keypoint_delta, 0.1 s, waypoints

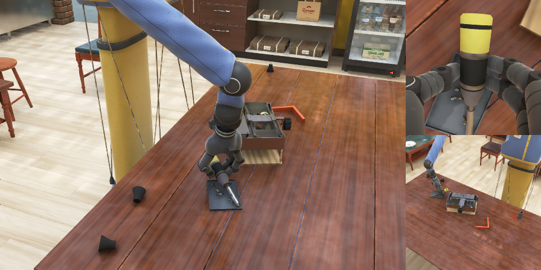R 56 700 1034, -6 95 32, 91 -8 40, 31, tips 0 -27 176, 15 26 178, -15 26 178. Base. Camera 757, 0 48 87, 100 -1 0

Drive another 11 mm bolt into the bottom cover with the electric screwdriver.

R518500508482494489454506481t500523491i500485496m500484494 B500500500
